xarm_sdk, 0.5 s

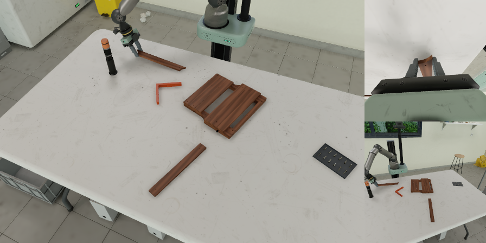R 509 -287 801, 0 39 -92, -100 0 0, 36. Base. Camera 1635 544 1849, -57 -29 -77, -42 91 -3
arm.set_servo_cartesian([508.5, -287.1, 800.7, 180.0, 22.9, -90.0])
arm.set_gripper_position(276)
base.move(0.0, 0.0, 0.0)

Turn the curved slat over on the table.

arm.set_servo_cartesian([508.3, -287.5, 776.7, 179.9, 21.9, -90.0])
arm.set_gripper_position(172)
base.move(0.0, 0.1, 0.0)
